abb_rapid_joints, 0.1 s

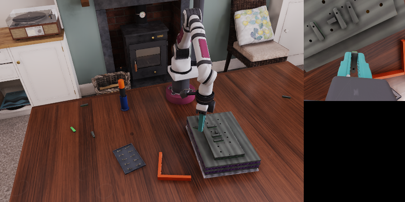R joints 8 34 90 -19 67 -78, 435 -67 908, -1 -1 -100, 79 -62 0, 11. Camera 1127 -416 1604, -79 17 -59, 25 97 -5
MoveAbsJ [8.2,34.1,89.7,-19.3,66.6,-77.6], vmax, fine, tool0;
g_MoveTo 11.3;

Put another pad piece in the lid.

MoveAbsJ [2.2,38.0,83.3,-19.2,69.1,-86.7], vmax, fine, tool0;
g_MoveTo 8.8;
